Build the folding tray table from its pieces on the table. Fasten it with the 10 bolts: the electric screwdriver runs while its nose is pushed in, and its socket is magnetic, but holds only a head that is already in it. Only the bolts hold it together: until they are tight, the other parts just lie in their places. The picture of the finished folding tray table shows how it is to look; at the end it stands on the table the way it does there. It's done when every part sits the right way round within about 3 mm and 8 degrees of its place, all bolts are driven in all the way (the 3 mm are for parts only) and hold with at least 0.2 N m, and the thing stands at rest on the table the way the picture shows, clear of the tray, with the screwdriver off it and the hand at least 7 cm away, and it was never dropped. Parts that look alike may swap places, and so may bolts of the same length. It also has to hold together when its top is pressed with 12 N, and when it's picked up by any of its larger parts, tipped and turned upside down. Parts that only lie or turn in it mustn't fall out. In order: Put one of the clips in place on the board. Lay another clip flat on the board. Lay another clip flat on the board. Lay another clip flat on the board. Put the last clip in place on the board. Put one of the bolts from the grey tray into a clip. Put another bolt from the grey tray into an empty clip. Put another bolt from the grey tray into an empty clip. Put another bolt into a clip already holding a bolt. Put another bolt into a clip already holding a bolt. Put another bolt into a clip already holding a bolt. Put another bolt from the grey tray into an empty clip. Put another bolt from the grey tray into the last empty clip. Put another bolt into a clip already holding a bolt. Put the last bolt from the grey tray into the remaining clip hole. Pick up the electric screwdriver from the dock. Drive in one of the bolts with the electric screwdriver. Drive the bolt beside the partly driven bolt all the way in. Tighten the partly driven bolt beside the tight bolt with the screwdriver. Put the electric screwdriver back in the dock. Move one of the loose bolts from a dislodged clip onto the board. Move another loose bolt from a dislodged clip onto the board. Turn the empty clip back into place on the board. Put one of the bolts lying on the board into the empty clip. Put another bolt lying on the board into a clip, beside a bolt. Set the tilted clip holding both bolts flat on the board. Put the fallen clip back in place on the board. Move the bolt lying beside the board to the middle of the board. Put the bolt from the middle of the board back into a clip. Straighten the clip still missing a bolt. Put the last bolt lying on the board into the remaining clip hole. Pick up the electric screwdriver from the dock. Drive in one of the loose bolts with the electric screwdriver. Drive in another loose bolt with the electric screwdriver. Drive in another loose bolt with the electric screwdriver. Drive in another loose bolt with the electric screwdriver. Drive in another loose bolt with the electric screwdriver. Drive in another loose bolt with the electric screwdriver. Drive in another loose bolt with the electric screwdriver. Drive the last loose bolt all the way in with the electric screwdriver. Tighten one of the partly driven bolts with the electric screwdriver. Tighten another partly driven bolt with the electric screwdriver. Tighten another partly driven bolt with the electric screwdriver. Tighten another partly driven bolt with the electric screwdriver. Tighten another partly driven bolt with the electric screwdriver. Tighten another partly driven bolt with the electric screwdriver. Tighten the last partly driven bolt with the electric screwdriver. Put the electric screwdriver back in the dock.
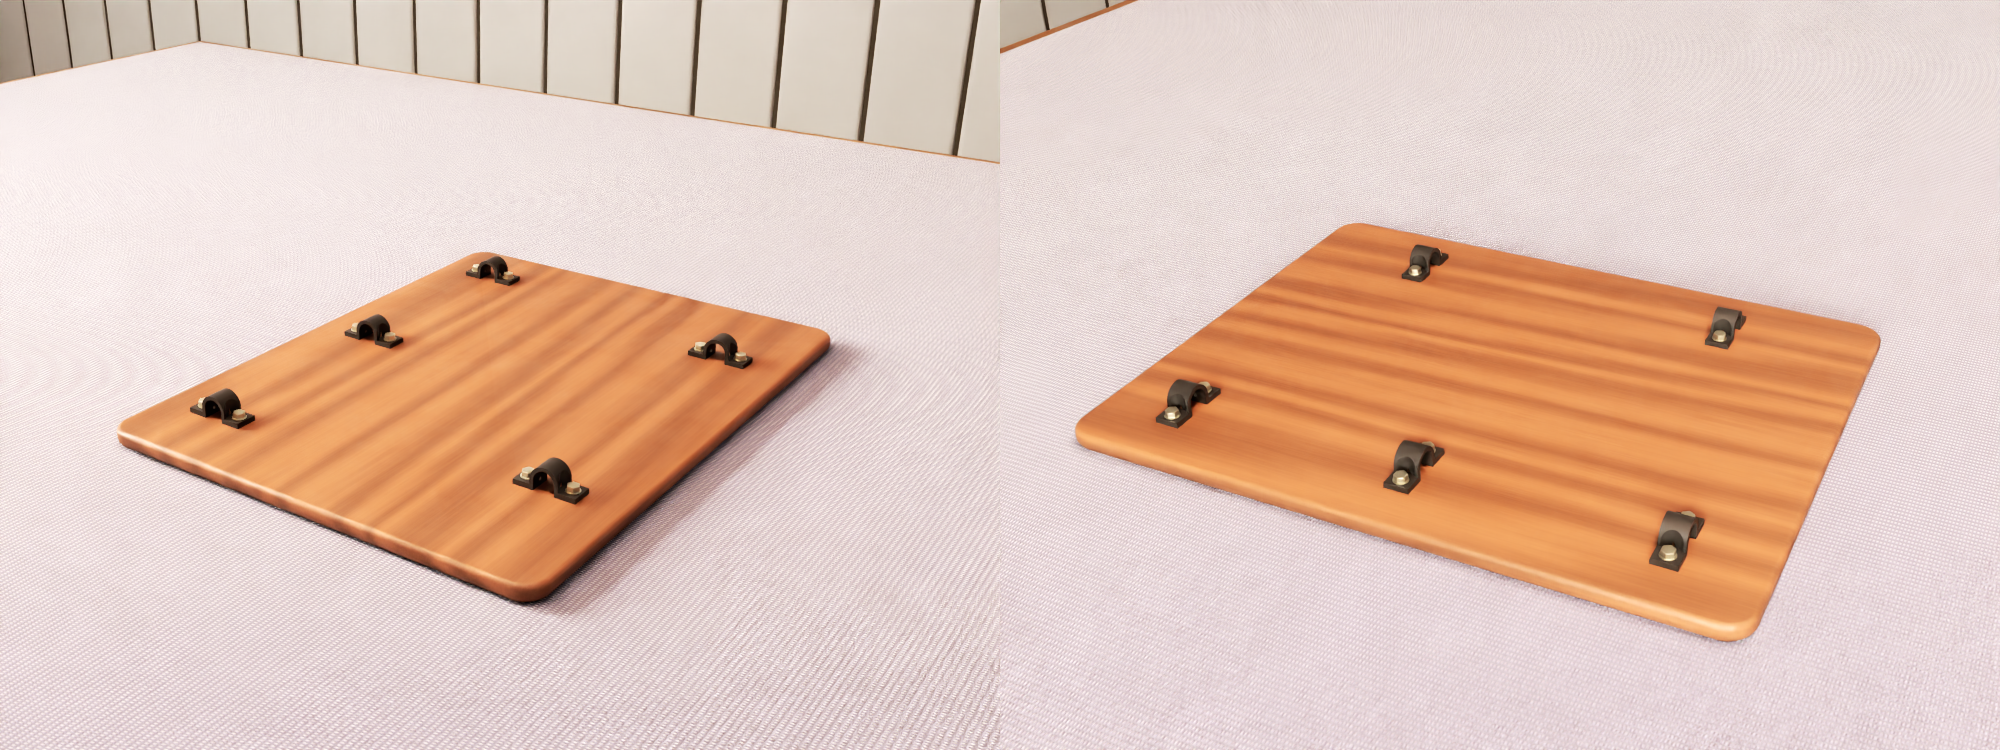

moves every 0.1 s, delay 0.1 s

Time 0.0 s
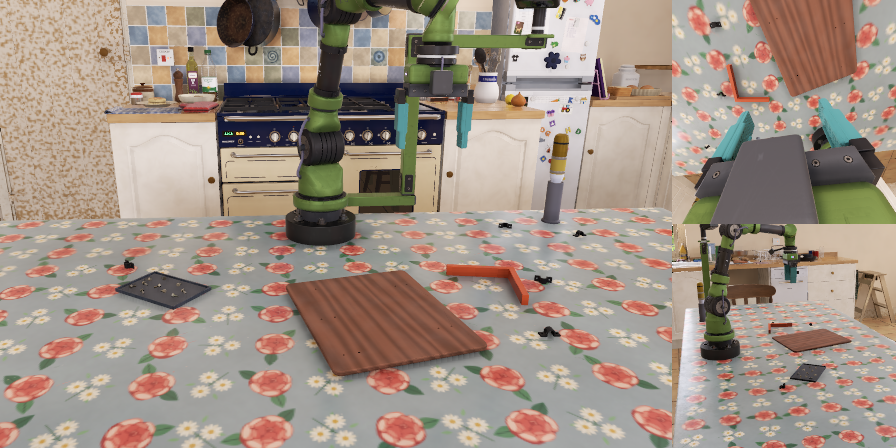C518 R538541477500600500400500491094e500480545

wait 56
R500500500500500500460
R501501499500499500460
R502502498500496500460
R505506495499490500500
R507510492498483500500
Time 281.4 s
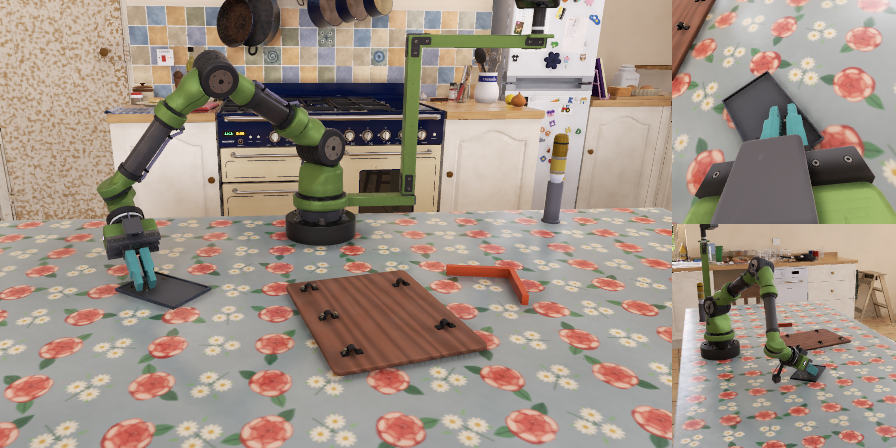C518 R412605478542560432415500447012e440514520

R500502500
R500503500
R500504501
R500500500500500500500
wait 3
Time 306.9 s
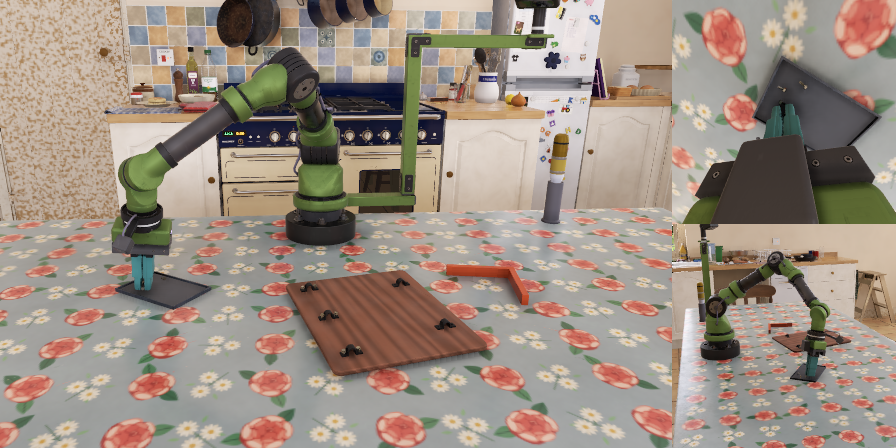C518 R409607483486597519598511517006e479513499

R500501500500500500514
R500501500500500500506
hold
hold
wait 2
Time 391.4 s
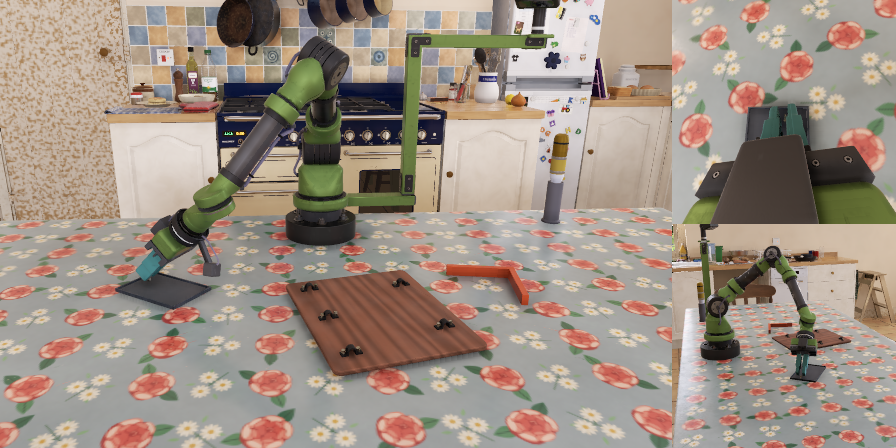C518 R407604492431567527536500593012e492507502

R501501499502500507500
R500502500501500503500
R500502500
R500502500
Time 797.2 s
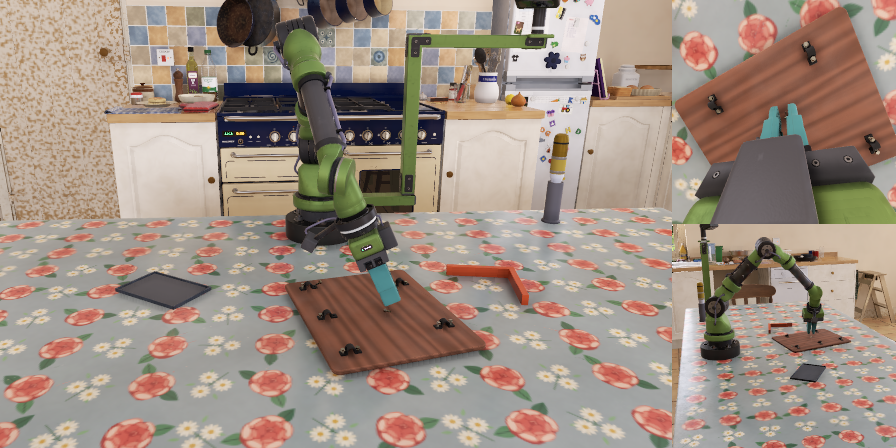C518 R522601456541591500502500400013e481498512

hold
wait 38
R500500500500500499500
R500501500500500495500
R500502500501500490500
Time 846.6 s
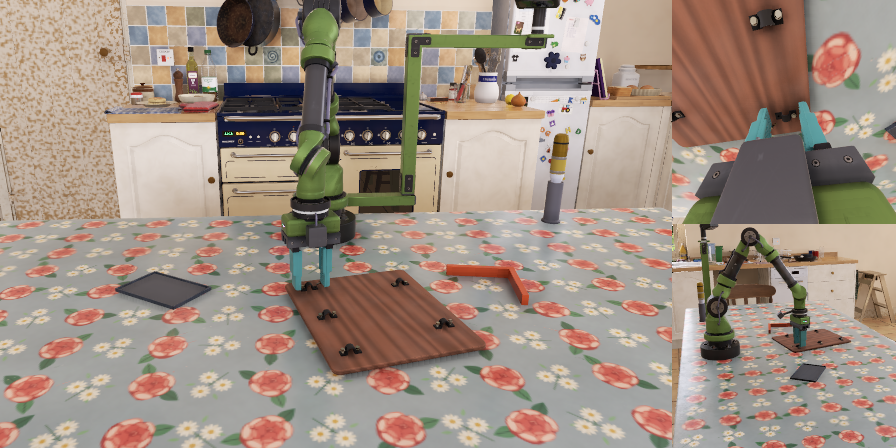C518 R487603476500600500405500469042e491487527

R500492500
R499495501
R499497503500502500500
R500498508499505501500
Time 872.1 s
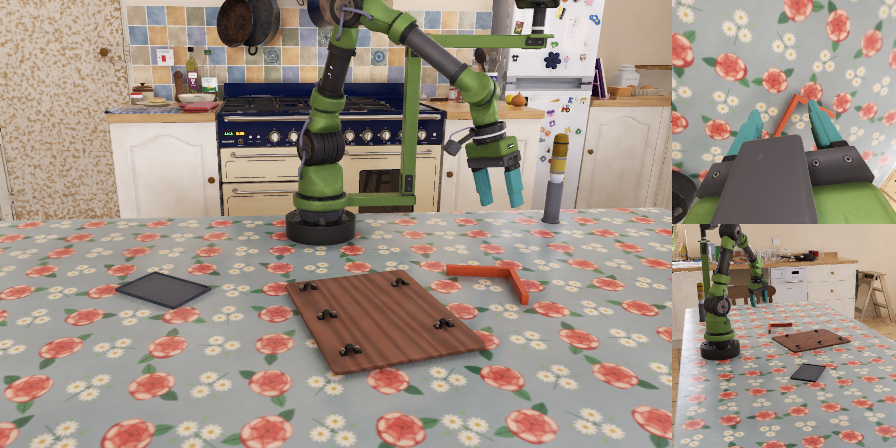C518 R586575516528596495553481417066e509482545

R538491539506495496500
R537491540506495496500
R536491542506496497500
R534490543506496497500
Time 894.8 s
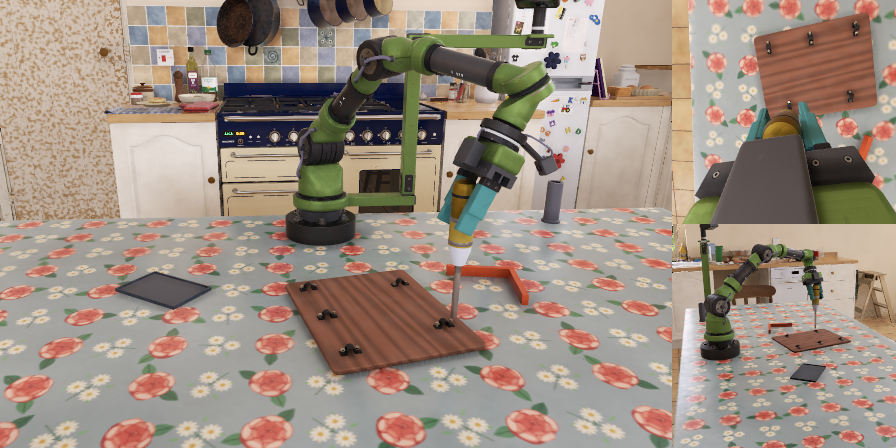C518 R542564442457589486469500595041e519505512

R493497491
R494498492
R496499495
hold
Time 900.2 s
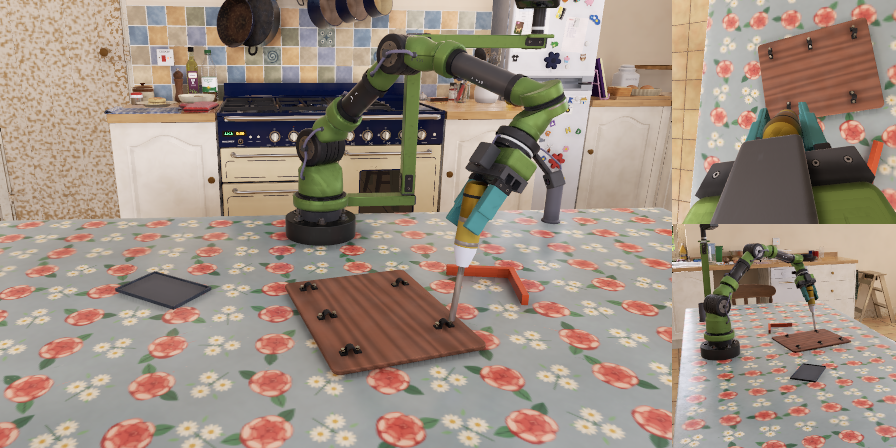C518 R546566448446581476469507595041e529504521

R497502497502500498500
R495501495504500495500
R492499492505500494500
R491500491505500494500
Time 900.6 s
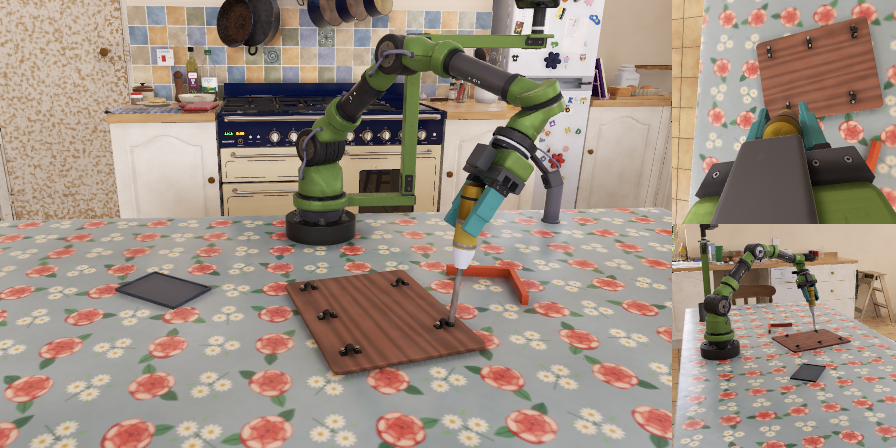C518 R545567447449584480469504595041e527504518

R490500490506500493500
R491500491506500493500
R496500496502500497500
R501500500
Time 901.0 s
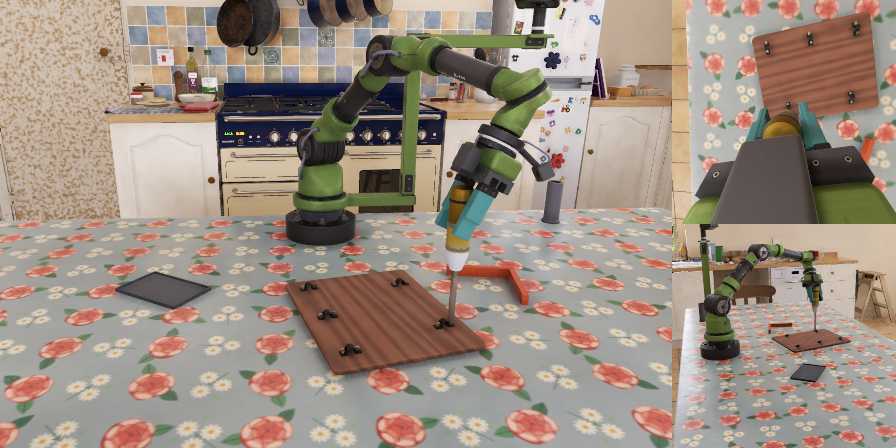C518 R541567443458590488470499595041e523504515

R502499501498500501500
hold
hold
hold
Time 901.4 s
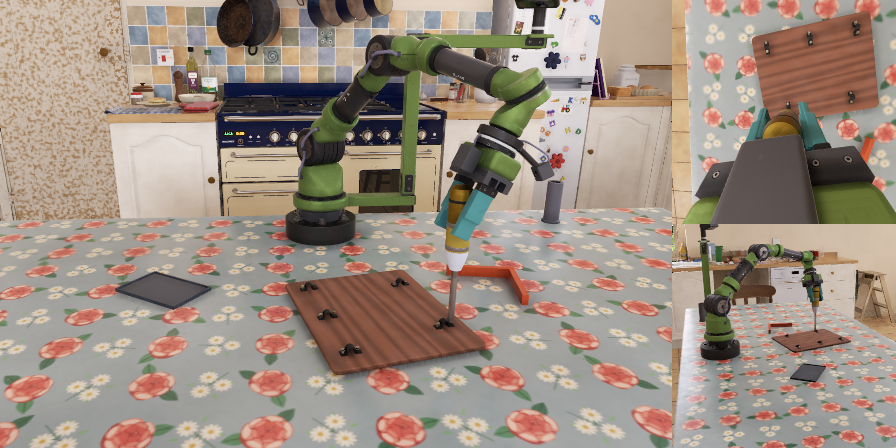C518 R541567443457589486470500595041e524504515

Re511501508
hold
R501500500
R500501500
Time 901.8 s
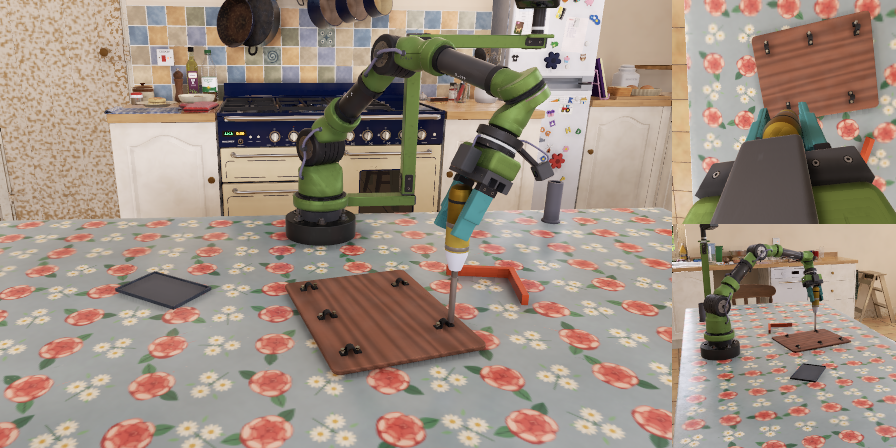C518 R541567443457589487470500595041e526505517

R500502500
hold
R500503499
hold
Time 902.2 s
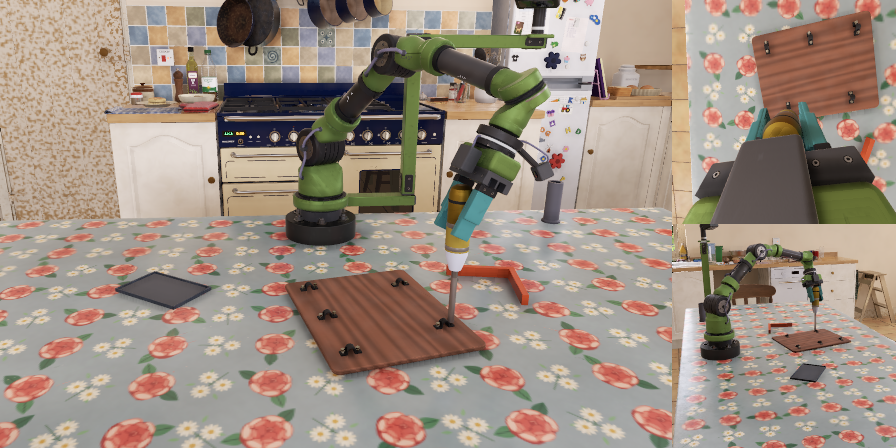C518 R541567444457589486470500595041e526504517

hold
R500503500
R500504500
hold
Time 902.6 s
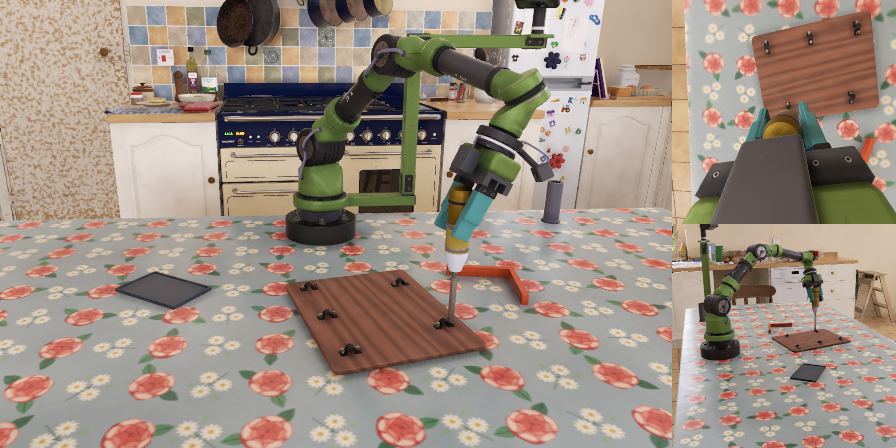C518 R541567443457589487470500595041e526505517

hold
R500504500
hold
hold
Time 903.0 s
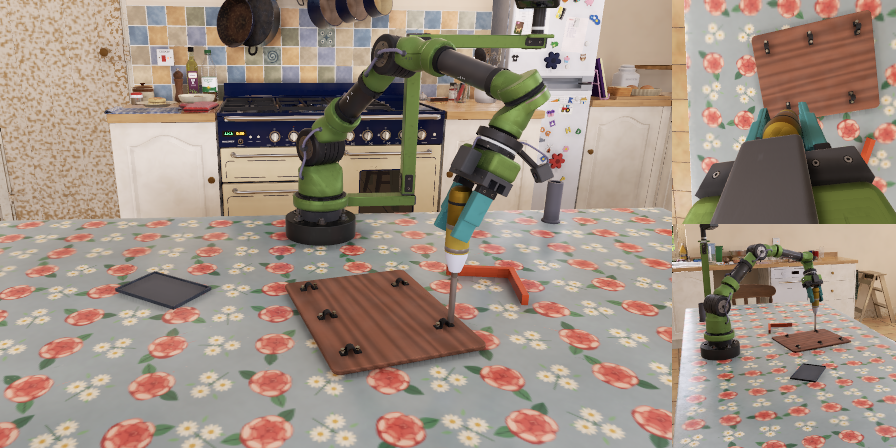C518 R541568444457589486470500595041e526504517

hold
hold
hold
hold
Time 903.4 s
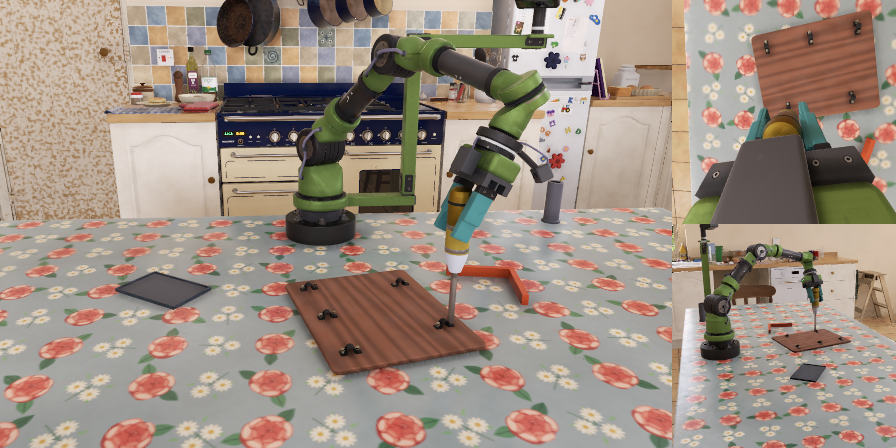C518 R541568444457589486470500595041e526504517

hold
hold
hold
hold
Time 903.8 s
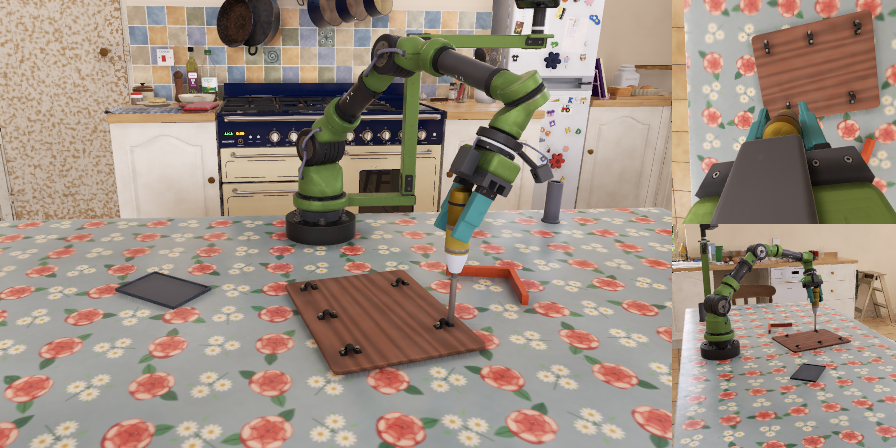C518 R541568444457589486470500595041e526504517

hold
hold
hold
hold
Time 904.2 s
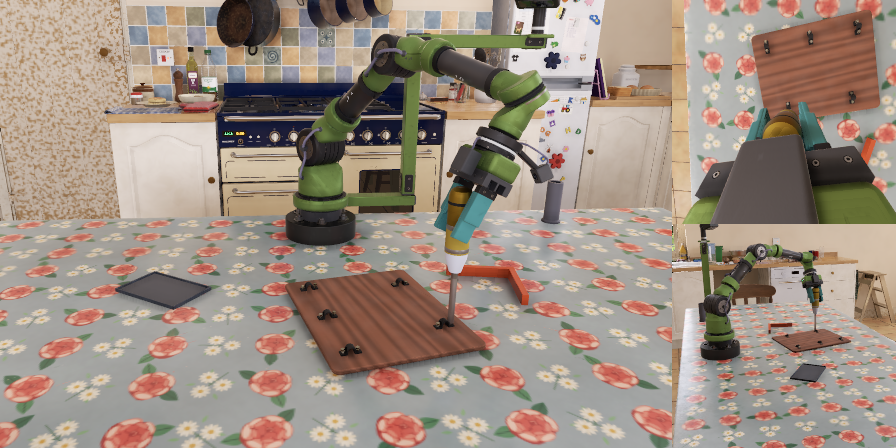C518 R541568444457589486470500595041e526504517

hold
hold
hold
hold
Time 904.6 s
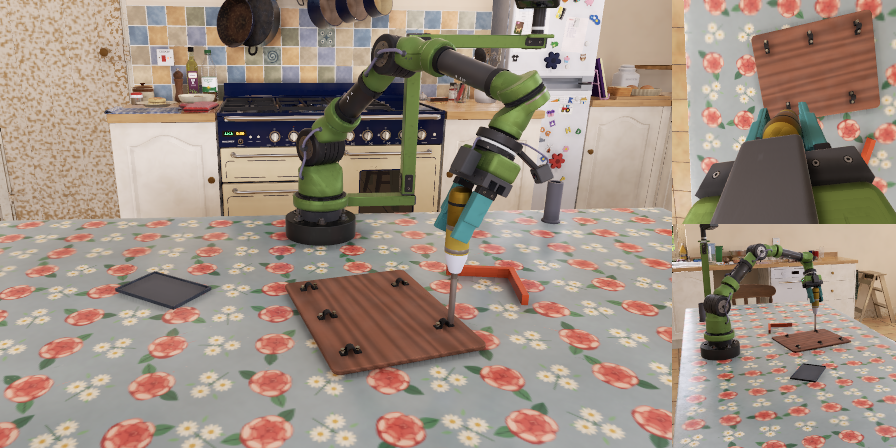C518 R541568444457589486470500595041e526504517

R500502499
R500501499
R500500499
R500499500
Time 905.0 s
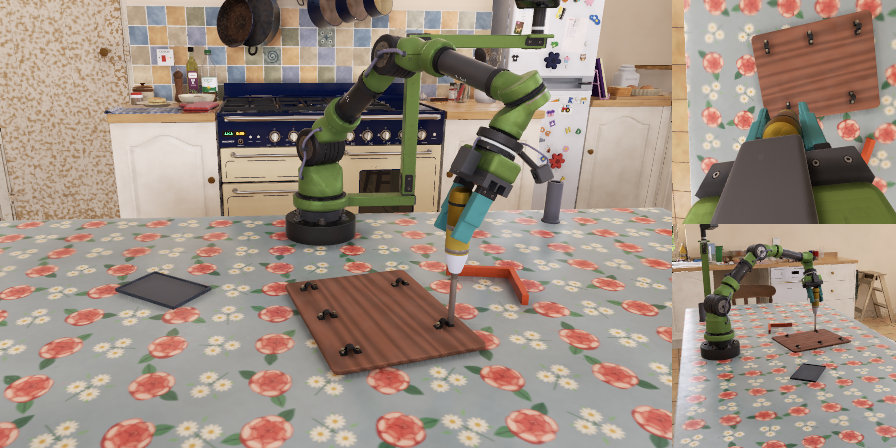C518 R541568443457589487470500595041e526505517

hold
hold
hold
hold
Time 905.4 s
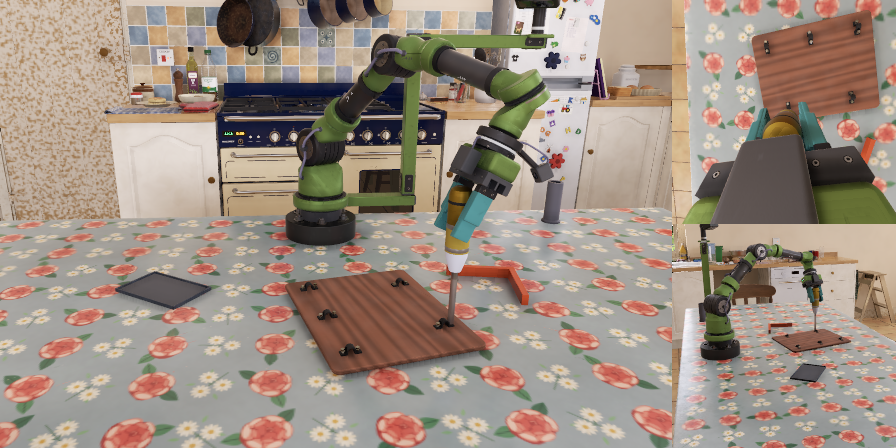C518 R541567444457589486470500595041e526504517

hold
Re514503508
hold
hold
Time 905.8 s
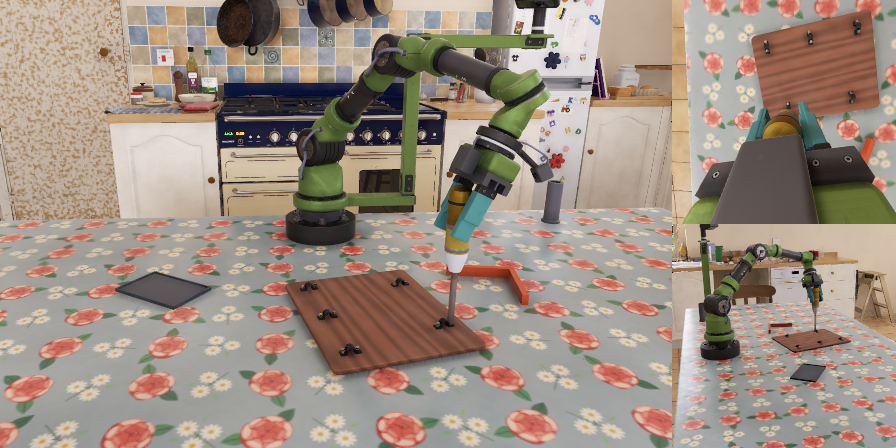C518 R541567443457589487470500595041e530505519

hold
R498500504496500499500
R496501510492500498500
R495502515488500496500
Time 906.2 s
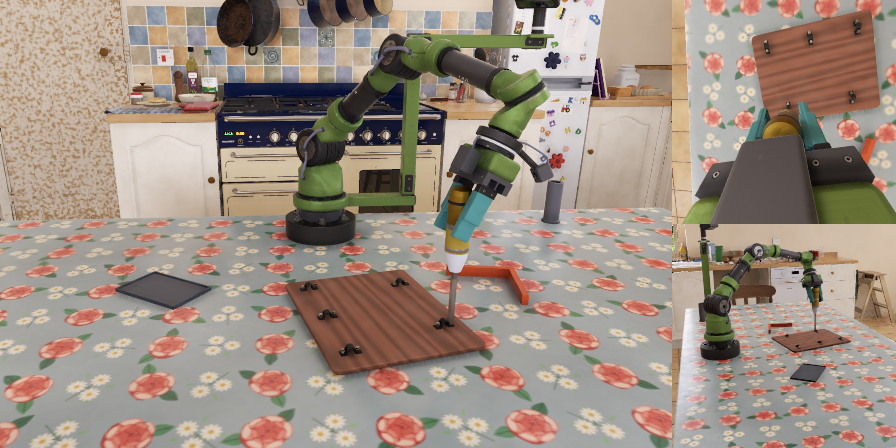C518 R541567445458589483470504595041e529501524

R493503519486500495500
R493504520486500496500
R493505519488500496500
R494505516490501496500
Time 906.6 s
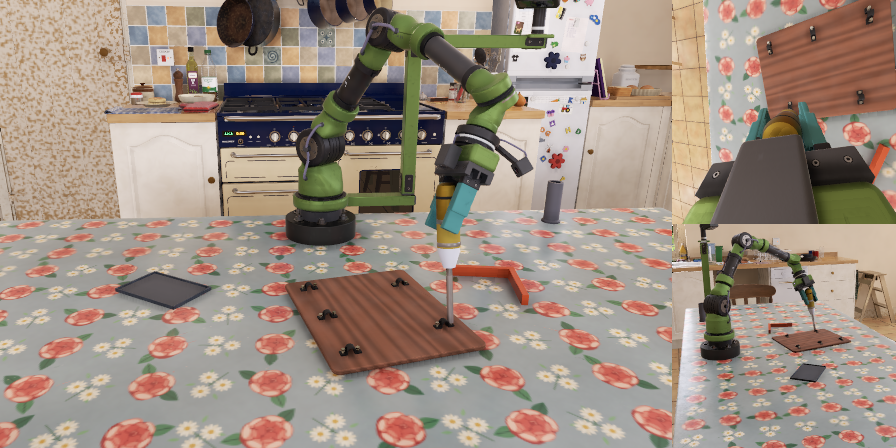C518 R539568451463586465470524592041e524491535

R495505514492501497500
R497504511495501498500
R497503508497500499500
R498501505
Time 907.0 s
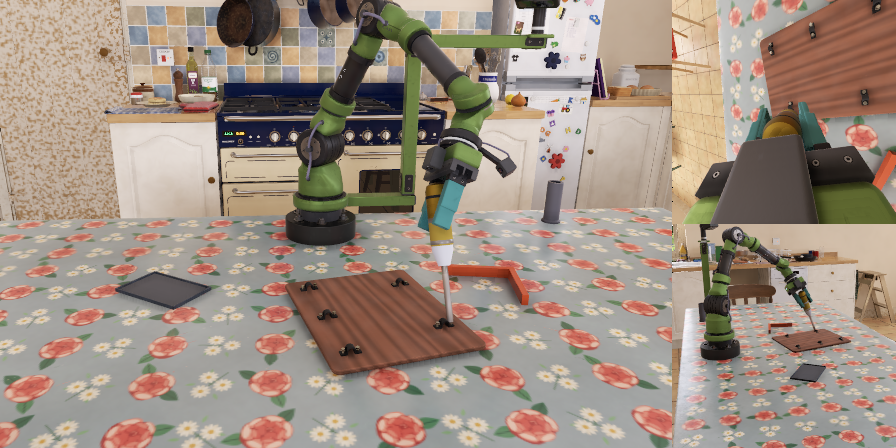C518 R537570457467581452472540587041e520486543

R499497503501500500500
R500490498505501501500
R502483491507500502500
R502481482511500503500
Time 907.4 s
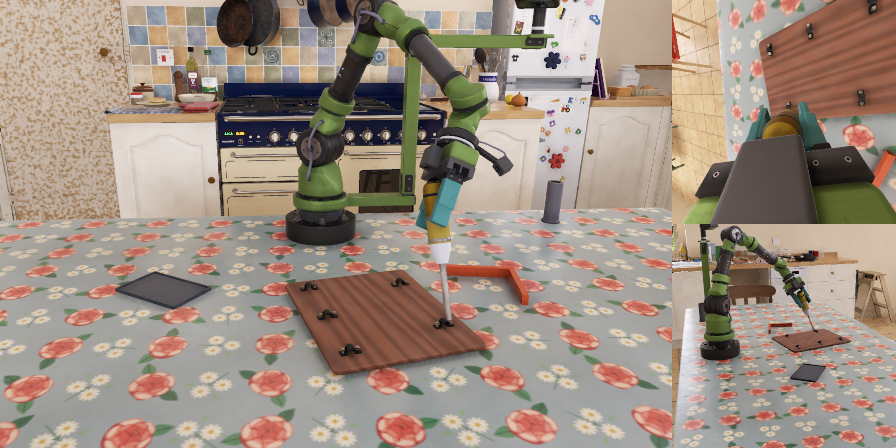C518 R537568457467582454472538588041e519486543

R501484474514500505500
R500490468516500506500
R500496467517499506500
R500500471514499504500
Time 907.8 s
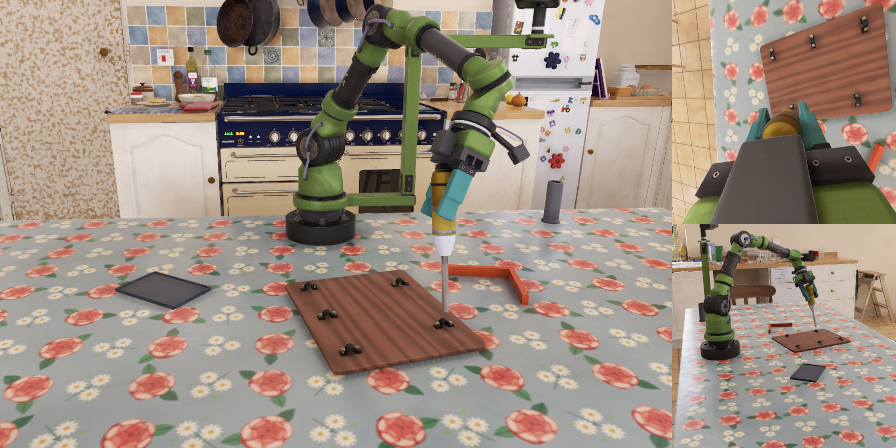C518 R537562447460588473470515594041e526497527

R500503478510500503500
R501502487506500502500
hold
hold
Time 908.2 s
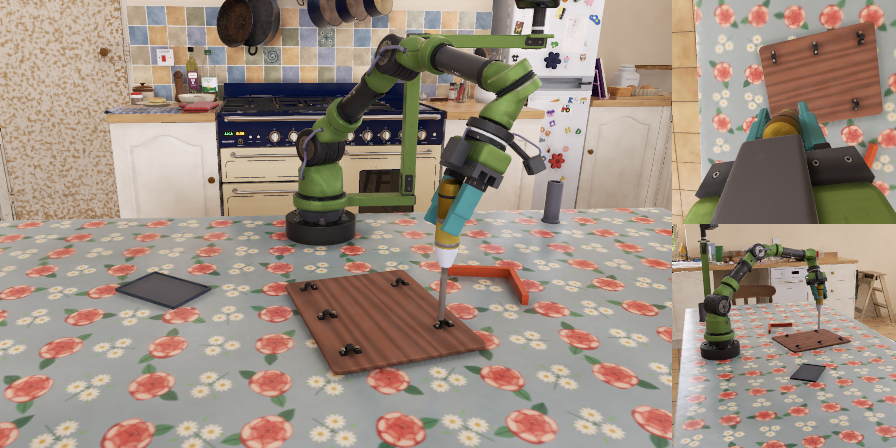C518 R537564439457589486470500595041e528506517

hold
hold
R500499500
hold
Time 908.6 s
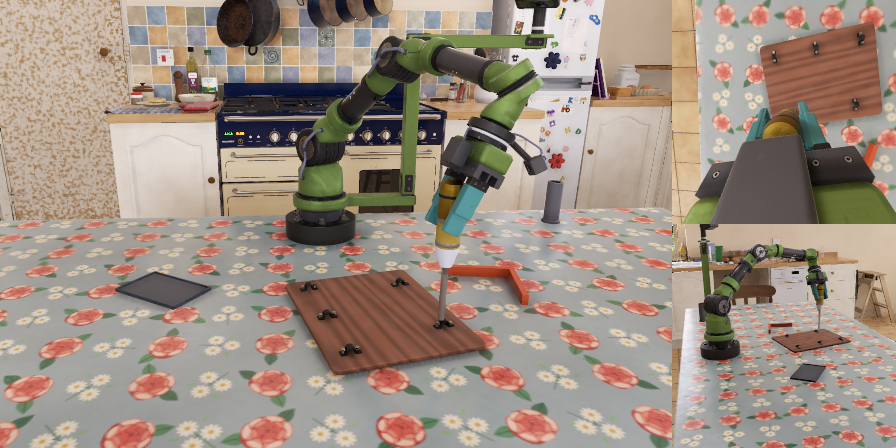C518 R537564439457589486470501595041e528506517

hold
hold
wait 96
R499500502
R499502504
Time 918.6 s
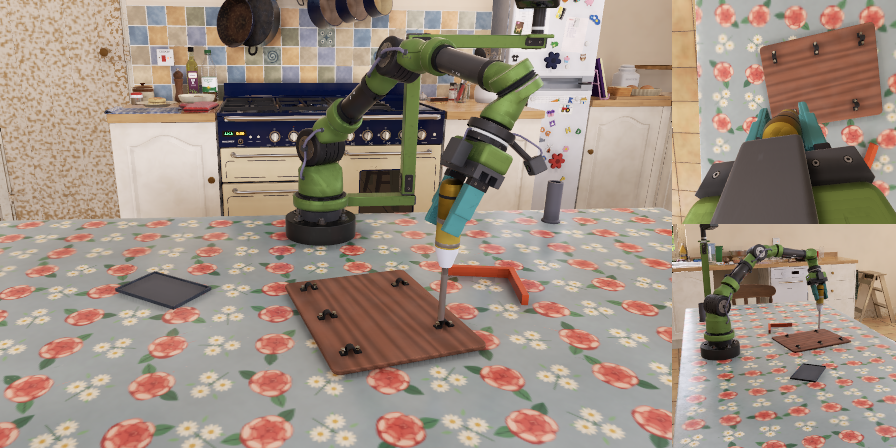C518 R537564439457589486470501595041e528506517

R499502505
R500502505
R500502503
R500503502
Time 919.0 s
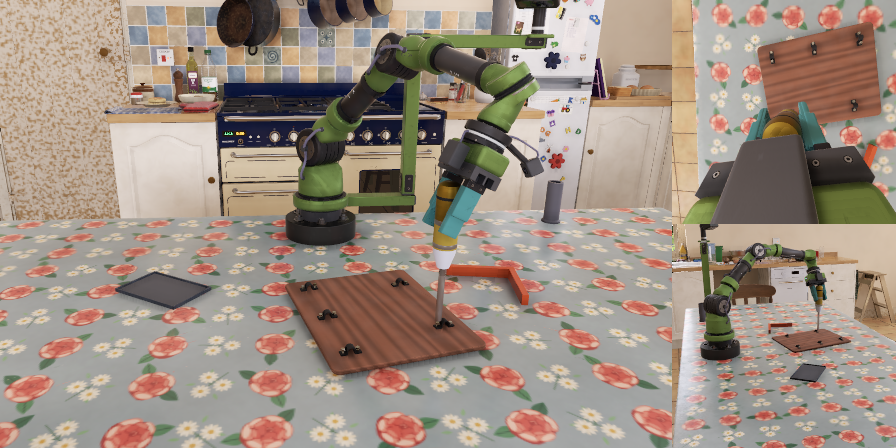C518 R536565441457589486470501595041e528504519

R500503501
R500503500
R500503500
R500503500
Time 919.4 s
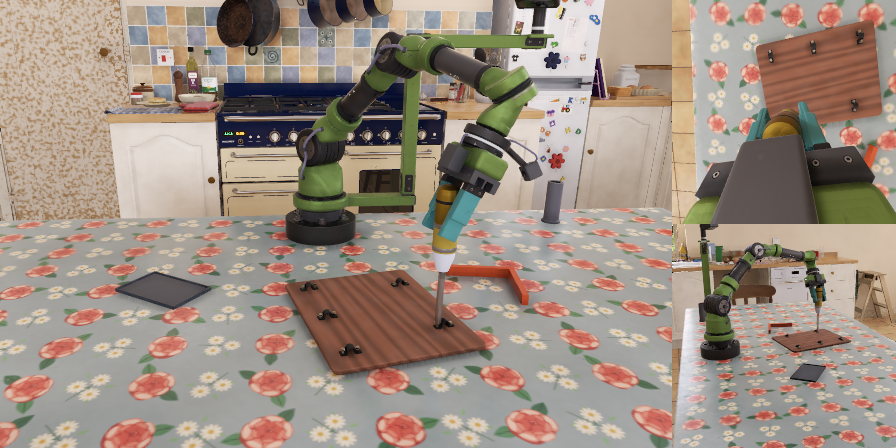C518 R536567441457589486470501595041e528504519

hold
R500503500
hold
R500503501
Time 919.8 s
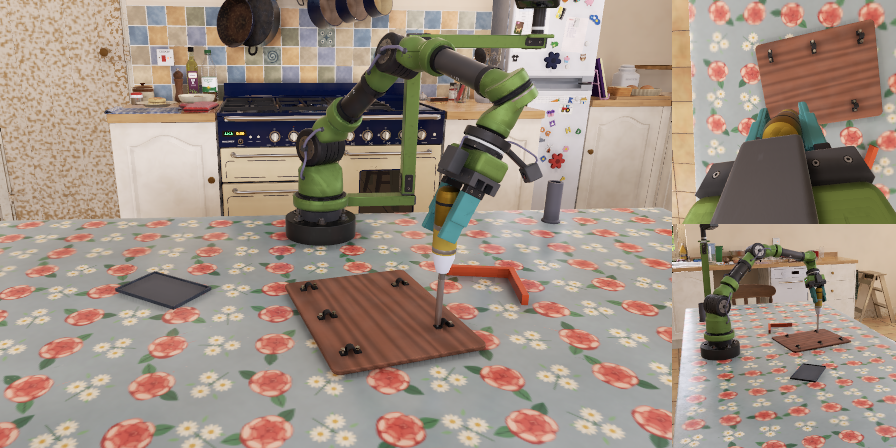C518 R536567441457589486470501595041e528504519

hold
R501504500
R500504500
R500504500
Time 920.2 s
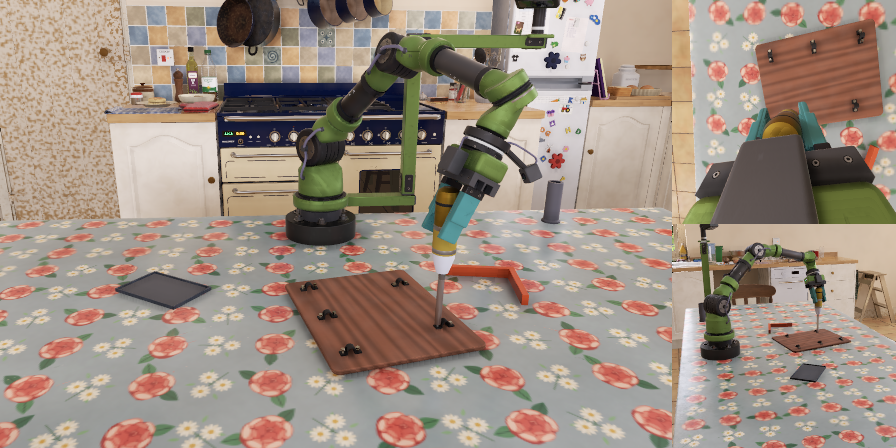C518 R536567441457589486470501595041e528505519

hold
R500504500
hold
hold
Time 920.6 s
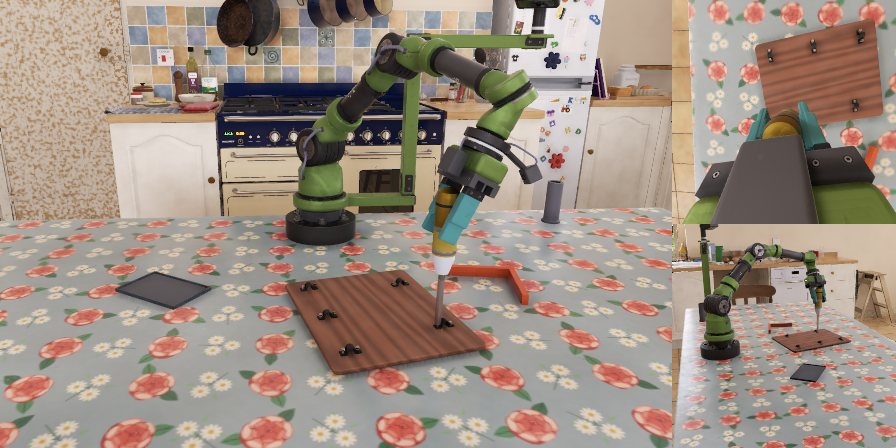C518 R536568441457589486470501595041e528505519

hold
hold
hold
hold
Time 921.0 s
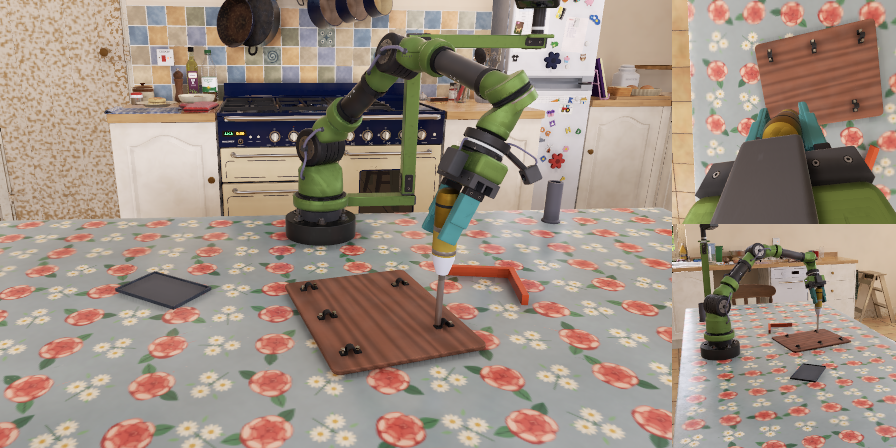C518 R536568441457589486470501595041e528505519

hold
hold
hold
hold
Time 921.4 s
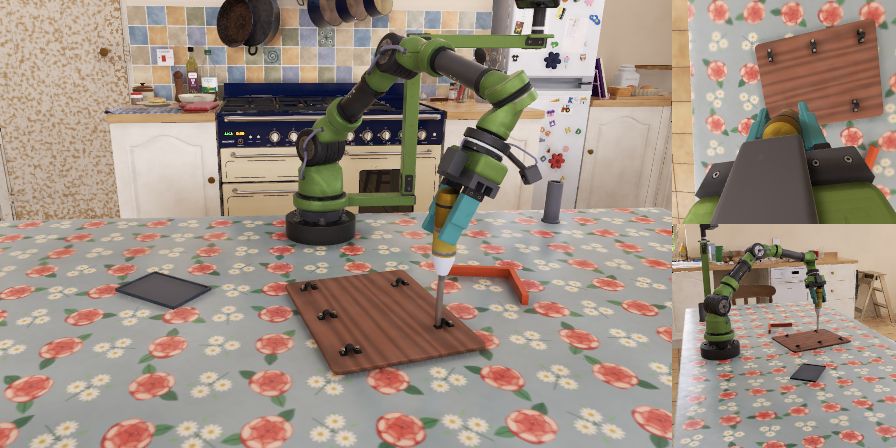C518 R536568441457589486470501595041e528505519

hold
hold
hold
hold
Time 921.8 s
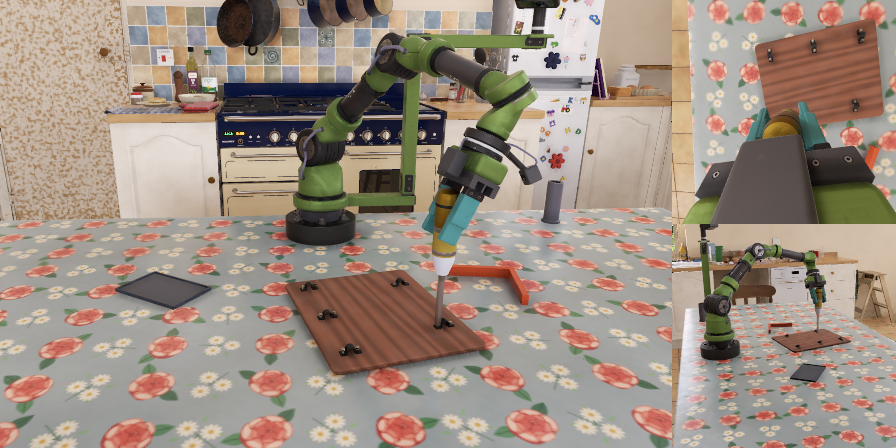C518 R536568441457589486470501595041e528505519

hold
hold
hold
hold
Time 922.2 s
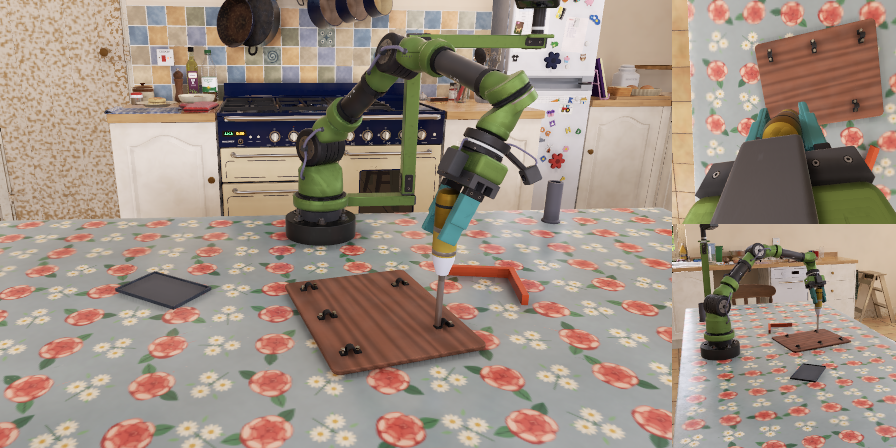C518 R536568441457589486470501595041e528505519

R500501500
R500500500
R500499500
hold
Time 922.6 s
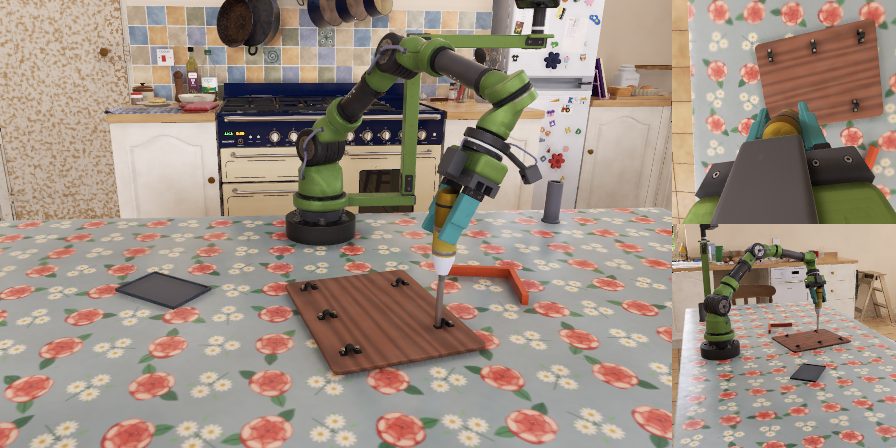C518 R536567441457589486470501595041e528504519

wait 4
Re508502504
hold
hold
hold
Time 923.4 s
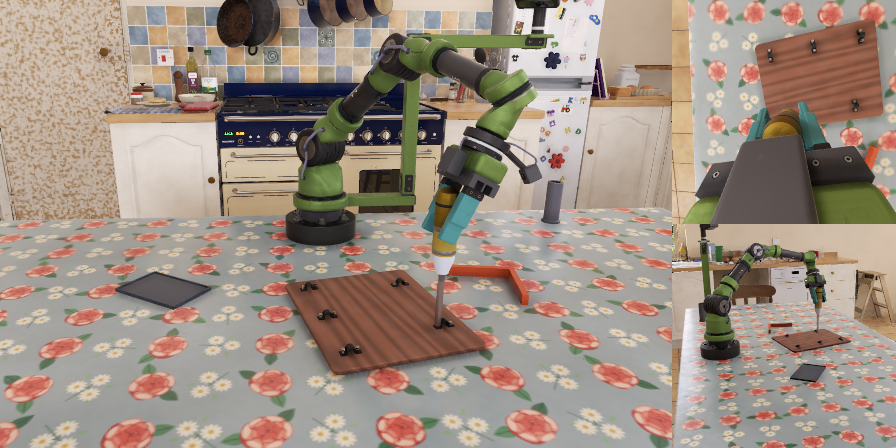C518 R536567441457589486470501595041e530505520

hold
R499500505497500499500
R497501511492500497500
R495502516488500496500
R493502519486500495500
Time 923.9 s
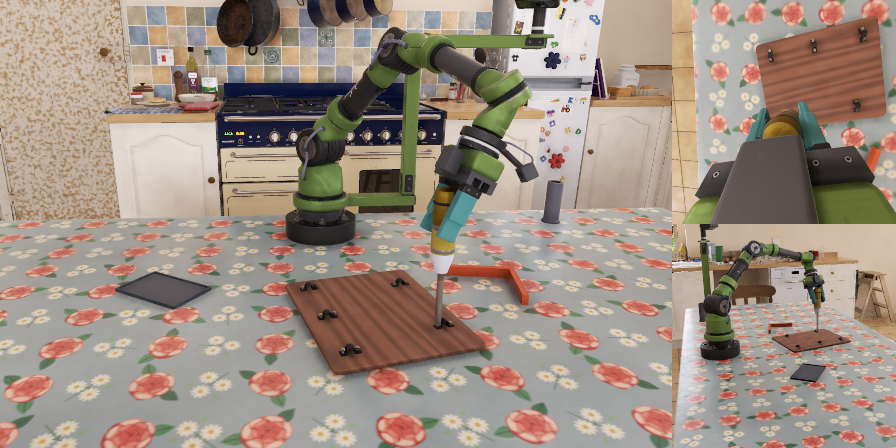C518 R535568444459589478470510595041e528497528

R493503520486500495500
R493504519488500496500
R494504516490501496500
R495504514492501497500
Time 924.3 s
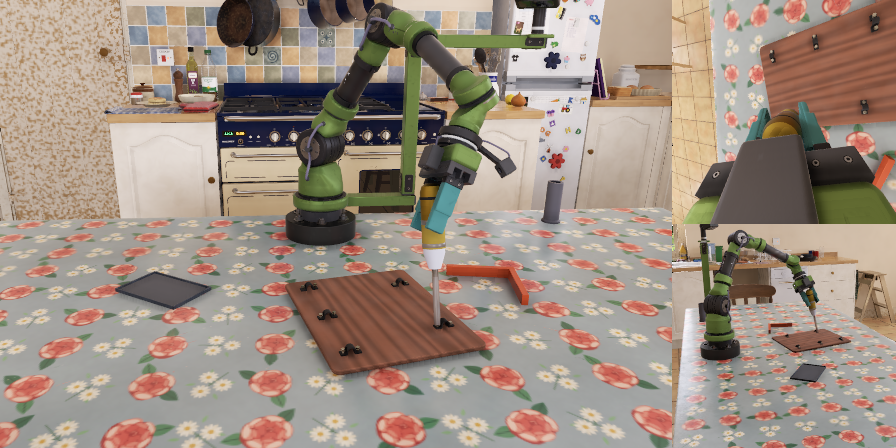C518 R533569452465584459471532590041e522488541

R497503510494500498500
R497503508496500498500
R498500505
R499496502
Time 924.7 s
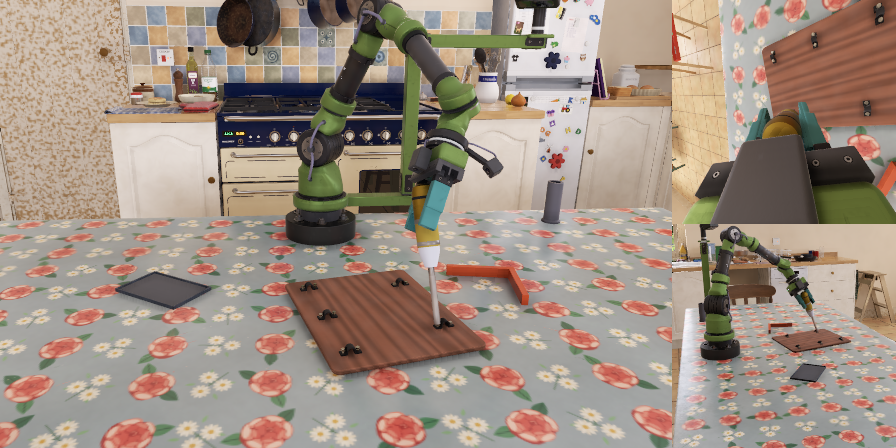C518 R531570456468581450472542586041e520486546

R500490500
R500485497501500500500
R497484492503500501500
R491487486506500503500
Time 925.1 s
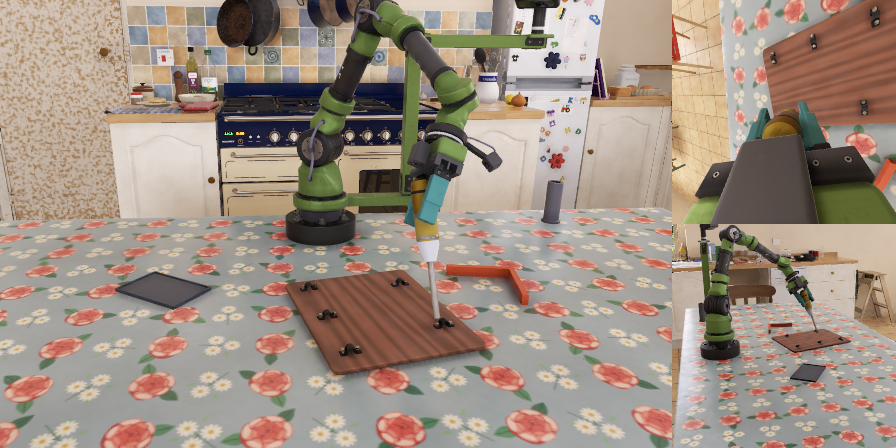C518 R531567456468582452472540587041e519485546

R482490479508500503500
R473493474509500503500
R467494471509500503500
R465495470509500503500
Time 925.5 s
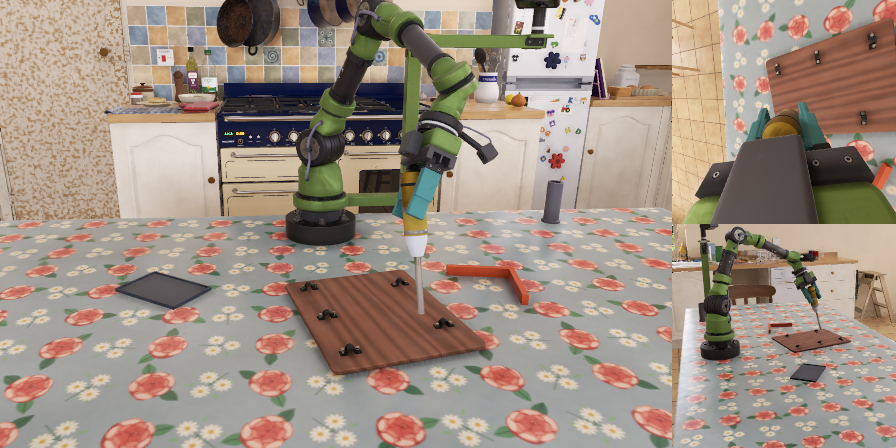C518 R524562448465585462471529591041e519487538

R465497469509500503500
R465500469509499503500
R467503471509499504500
R472504474508500503500
